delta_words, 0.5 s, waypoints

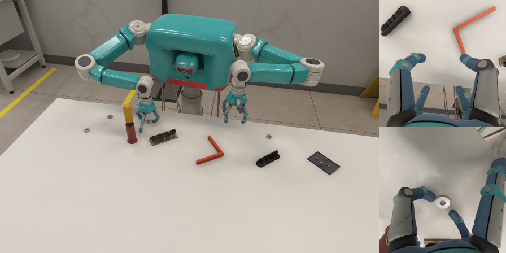R -193 883 1090, 0 100 0, 96 0 -27, 38, tips 0 -26 111, 97 0 108, 0 26 111, -96 0 109. L 206 723 942, 0 100 1, -72 0 -70, 86, tips 0 50 123, 50 0 123, 0 -49 123, -50 0 123. Base. Camera 1649, 1 64 77, 100 -2 0

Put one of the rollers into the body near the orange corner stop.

R down 9 tipaway 0 open 1t500500500i500500500m500500500r501500500 L open 1t500500500i500500500m500500500r499500500 B500500500
